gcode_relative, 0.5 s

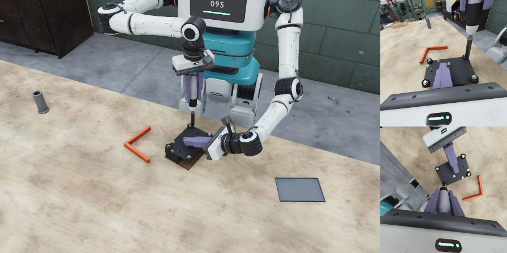R 395 -16 203, -1 -1 -100, 62 -78 0, 30. L 483 -8 67, -24 -86 -45, -96 27 -1, 0. Base. Camera 1271 244 918, -70 -22 -68, -29 96 -1

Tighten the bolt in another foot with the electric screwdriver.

T1 G91 G1 X-2.7 Y-0.6 Z9.9 A0.0 B0.0 C0.0 S0.4
